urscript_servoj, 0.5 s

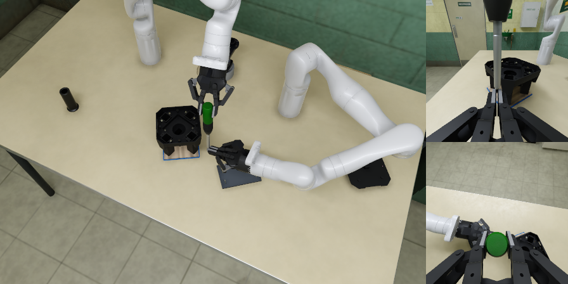R joints 42 31 -39 70 49 74 107, 442 147 1124, 52 11 -85, 19 -98 -1, 31. L joints -61 90 -70 110 2 39 106, 447 172 897, 0 -98 -20, -100 0 0, 2. Camera 1017 433 1987, -47 -22 -85, -43 90 1
servoj([0.7293, 0.5383, -0.6774, 1.2225, 0.8603, 1.2854, 1.8650]) # right
rq_move(164) # right
servoj([-1.0702, 1.5663, -1.2218, 1.9219, 0.0322, 0.6889, 1.8476]) # left
rq_move(250) # left

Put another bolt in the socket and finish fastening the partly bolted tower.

servoj([0.7299, 0.5375, -0.6776, 1.2208, 0.8601, 1.2873, 1.8658]) # right
rq_move(255) # right
servoj([-1.0700, 1.5602, -1.2262, 1.9229, 0.0291, 0.6908, 1.8438]) # left
rq_move(255) # left
